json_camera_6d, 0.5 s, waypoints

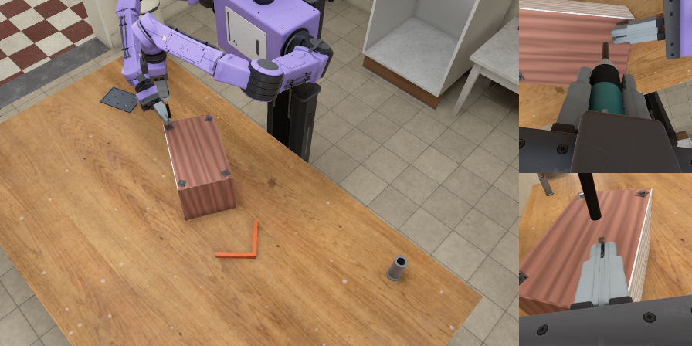R -308 -179 1525, 57 79 -24, -81 48 -34, 2. L -292 -254 1387, 0 59 81, -18 -79 58, 31. Base. Camera 2122, 0 -59 -81
{"right": {"position": [-0.308, -0.179, 1.525], "rotation": [0.156, -0.390, -0.907, -0.808, 0.478, -0.345], "gripper": 0.002}, "left": {"position": [-0.292, -0.254, 1.387], "rotation": [-0.984, 0.147, -0.103, -0.180, -0.793, 0.582], "gripper": 0.031}, "base": [0.000, 0.000, 0.000]}

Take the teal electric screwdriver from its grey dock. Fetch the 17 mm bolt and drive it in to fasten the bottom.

{"right": {"position": [-0.308, -0.180, 1.525], "rotation": [0.157, -0.391, -0.907, -0.808, 0.478, -0.345], "gripper": 0.000}, "left": {"position": [-0.298, -0.257, 1.394], "rotation": [-0.771, 0.514, -0.377, -0.637, -0.622, 0.455], "gripper": 0.000}, "base": [0.001, 0.000, 0.000]}
